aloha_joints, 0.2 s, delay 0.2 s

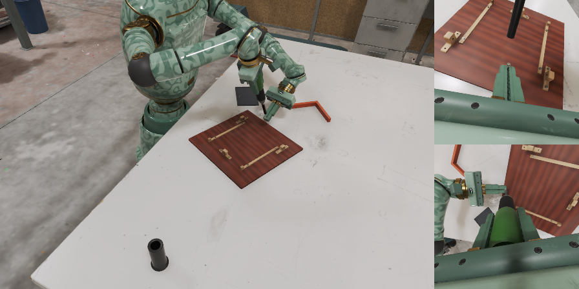R joints 114 54 -85 97 139 -97 75, 553 -222 250, 12 40 -91, 2 -92 -40, 36. L joints 80 1 -75 46 140 -75 121, 575 -121 54, -22 -80 -56, -96 26 0, 2. Torso joints 217. Base. Camera 815 -1074 792, -32 66 -68, 90 44 0
[1.402, 0.024, -1.316, 0.799, 2.447, -1.300, 2.116, 0.02, 1.986, 0.950, -1.477, 1.698, 2.432, -1.698, 1.303, 0.33, 0.217, 0.000, 0.000, 0.000]

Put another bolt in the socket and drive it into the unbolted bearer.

[1.393, 0.035, -1.297, 0.808, 2.467, -1.307, 2.106, 0.00, 1.966, 0.981, -1.461, 1.741, 2.425, -1.654, 1.292, 0.01, 0.217, 0.000, 0.000, 0.000]
